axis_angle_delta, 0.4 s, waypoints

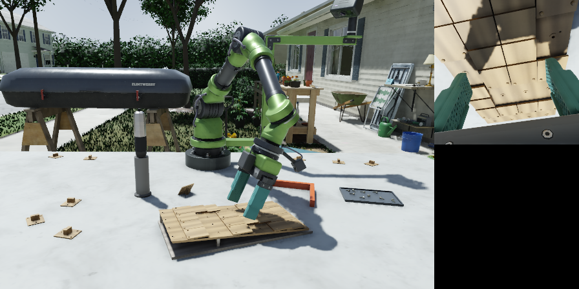R 485 79 55, 13 -39 -91, 95 31 0, 84. Camera 1157 4 359, -97 2 -24, 2 100 1

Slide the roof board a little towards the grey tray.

position: 0.0 0.0 -1.8; rotation: 0.01 -0.04 1.00 0.6
